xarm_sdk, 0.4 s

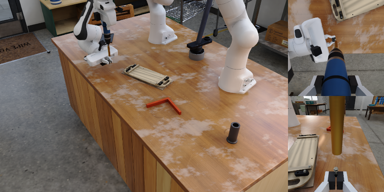R 577 -131 96, -17 98 -14, 99 17 0, 2. L 577 -120 322, -4 1 -100, 1 100 1, 36. Camera 1173 1180 917, -43 -67 -60, -84 55 -2
right.set_servo_cartesian([576.7, -131.4, 96.0, -178.5, -82.1, 98.3])
right.set_gripper_position(19)
left.set_servo_cartesian([577.1, -120.5, 322.2, 179.4, -2.2, 179.5])
left.set_gripper_position(385)

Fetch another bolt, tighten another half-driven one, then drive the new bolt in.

right.set_servo_cartesian([576.7, -131.6, 96.1, -178.8, -82.1, 98.6])
right.set_gripper_position(0)
left.set_servo_cartesian([578.8, -122.0, 315.0, 179.5, -1.8, 180.0])
left.set_gripper_position(0)
